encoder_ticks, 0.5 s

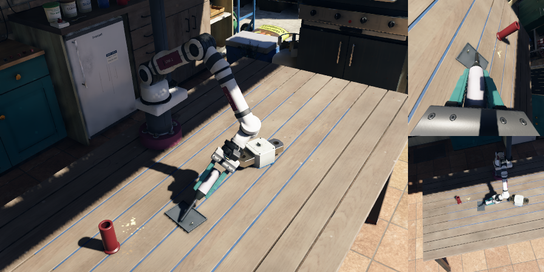R joints 7 54 91 -73 75 -106, 379 -217 68, -27 -68 -68, -82 -21 53, 32. Camera 943 -900 860, -52 65 -56, 80 60 -4
2123,2659,3079,1215,2902,839,32

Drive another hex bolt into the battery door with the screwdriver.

2102,2660,3073,1225,2919,837,0
